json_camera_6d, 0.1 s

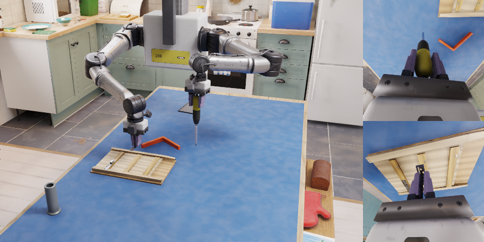R -195 90 1704, 0 92 40, 95 12 -28, 7. L 64 -74 1654, -4 93 36, -88 -20 44, 32. Base. Camera 877, 0 -91 -41
{"right": {"position": [-0.195, 0.090, 1.704], "rotation": [0.308, -0.378, 0.873, 0.951, 0.119, -0.284], "gripper": 0.007}, "left": {"position": [0.064, -0.074, 1.654], "rotation": [-0.479, 0.296, -0.826, -0.877, -0.204, 0.436], "gripper": 0.032}, "base": [0.000, 0.000, 0.000]}

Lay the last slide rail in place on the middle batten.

{"right": {"position": [-0.195, 0.090, 1.705], "rotation": [0.308, -0.378, 0.873, 0.951, 0.120, -0.284], "gripper": 0.000}, "left": {"position": [0.064, -0.075, 1.654], "rotation": [-0.479, 0.298, -0.826, -0.877, -0.205, 0.435], "gripper": 0.000}, "base": [0.040, 0.000, 0.000]}
